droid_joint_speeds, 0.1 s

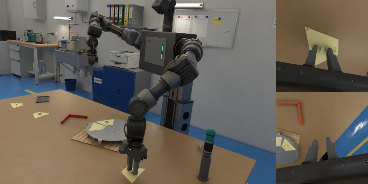R joints 119 43 -121 125 -70 11 10, 440 -300 1047, 0 -1 -100, -39 -92 1, 22. L joints 80 43 -125 69 -49 6 -49, 537 462 774, 1 0 -100, 18 -98 0, 26. Torso joints 789. Base. Camera 998 1158 1353, -53 -81 -26, -84 53 7

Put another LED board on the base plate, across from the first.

[-0.01, -0.01, 0.00, -0.01, 0.00, 0.00, -0.01, 0.80, -0.02, -0.02, 0.00, -0.05, 0.00, 0.03, -0.02, 0.77, 0.000, 0.000, 0.000, 0.00]
